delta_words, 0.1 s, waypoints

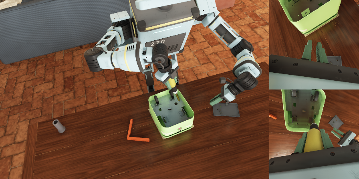R 86 775 658, 26 97 1, 70 -20 68, 36. L 309 949 648, -67 74 -2, 33 32 89, 14. Base. Camera 1862, -10 77 63, 99 13 0

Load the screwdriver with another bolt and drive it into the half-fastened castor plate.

R left 64 up 13 away 25 tipnear 1 tipleft 12 close 10 L right 8 down 8 away 8 tipnear 13 cw 17 tipright 5 B500500500
